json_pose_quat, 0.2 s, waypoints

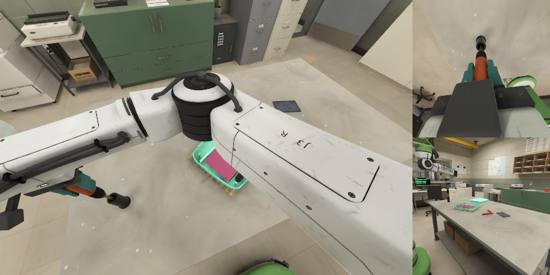R 719 455 998, -1 0 -100, 1 -100 0, 30. Base. Head -20 56. Camera 509 171 1395, 52 -19 -83, -34 -94 0
{"arm": {"position": [0.719, 0.455, 0.998], "rotation": [0.001, -1.000, -0.007, 0.003], "gripper": 0.030}, "base": [0.000, 0.000, 0.000], "head": [-0.347, 0.979]}

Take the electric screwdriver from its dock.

{"arm": {"position": [0.720, 0.447, 1.031], "rotation": [0.007, -1.000, 0.003, 0.001], "gripper": 0.000}}
